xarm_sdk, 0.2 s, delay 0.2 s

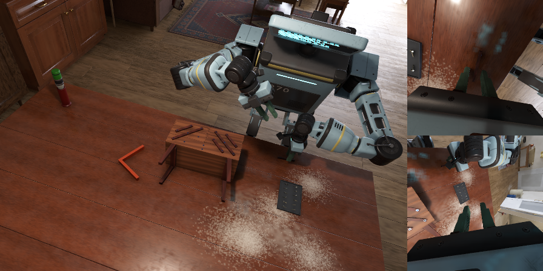R 468 -74 354, 0 70 -71, 0 71 70, 24. L 323 80 32, 1 0 -100, -99 -13 -1, 26. Base. Camera 1270 -135 1019, -67 -14 -73, -30 95 9
right.set_servo_cartesian([467.7, -73.9, 354.3, 135.5, 0.2, -180.0])
right.set_gripper_position(187)
left.set_servo_cartesian([322.7, 80.4, 31.8, -179.6, 0.0, -82.3])
left.set_gripper_position(199)
base.move(0.0, 0.0, 0.0)

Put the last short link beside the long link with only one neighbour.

right.set_servo_cartesian([467.8, -73.9, 354.3, 135.5, 0.2, -180.0])
left.set_servo_cartesian([321.3, 77.1, 13.7, -179.6, -0.1, -82.4])
